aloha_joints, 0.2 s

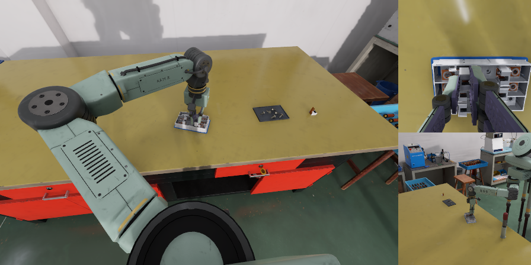R joints -48 103 88 108 -101 -88 -40, 699 -49 62, 1 2 -100, 34 94 3, 12. Torso joints 576. Base. Camera 232 -8 541, 63 -7 -77, -11 -99 0
[-0.845, 1.795, 1.545, 1.889, -1.771, -1.541, -0.694, 0.10, 0.576, 0.000, 0.000, 0.000]

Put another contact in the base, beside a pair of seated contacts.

[-0.842, 1.790, 1.551, 1.891, -1.764, -1.537, -0.697, 0.00, 0.576, 0.000, 0.000, 0.000]
